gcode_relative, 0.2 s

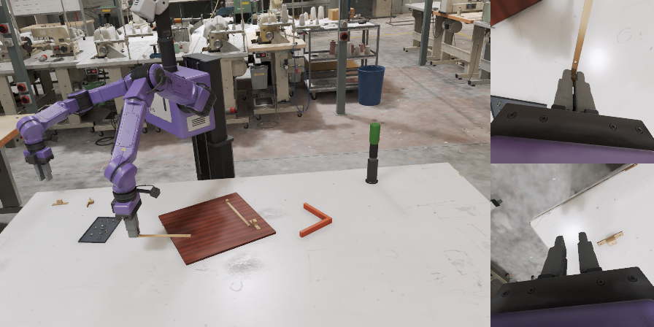R 615 -108 848, 0 0 -100, -59 81 0, 22. L 520 494 835, 0 0 -100, 70 72 0, 8. Base. Camera 891 1585 1562, -54 -72 -43, -78 63 -7

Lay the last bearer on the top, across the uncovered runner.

T1 G91 G1 X-0.9 Y-5.2 Z-0.5 A0.0 B0.1 C-0.3 S21.7
T2 G91 G1 X4.5 Y-4.3 Z0.3 A-0.1 B0.0 C-0.3 S0.0
M100 (base) 0.0 0.0 6.2
